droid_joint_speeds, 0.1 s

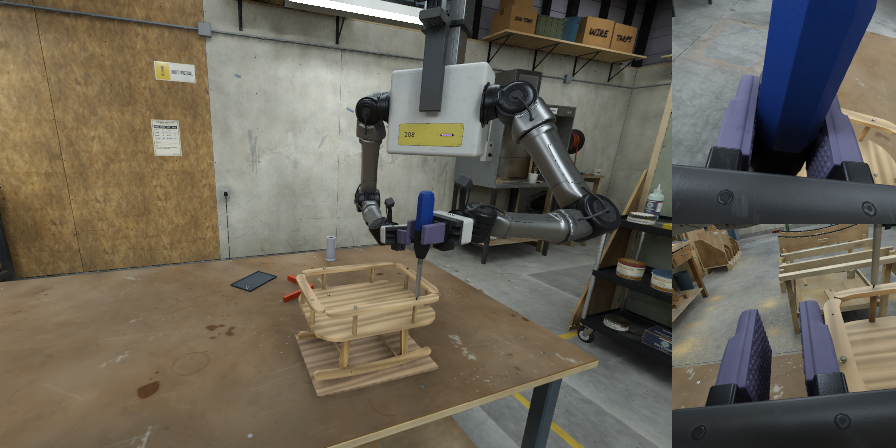R joints -19 10 -35 108 124 -21 55, 310 46 262, 60 78 17, 79 -61 0, 22. L joints 17 37 -44 110 -37 -19 -106, 540 135 346, 88 -47 -1, -47 -88 0, 32. Torso joints 540. Base. Camera 1154 319 519, -82 -51 -25, -54 84 3

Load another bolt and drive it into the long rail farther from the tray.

[0.00, 0.00, 0.00, 0.00, 0.00, 0.00, 0.00, 0.76, -0.01, -0.02, 0.00, -0.01, -0.02, 0.00, 0.00, 0.79, 0.000, 0.000, 0.000, 0.00]
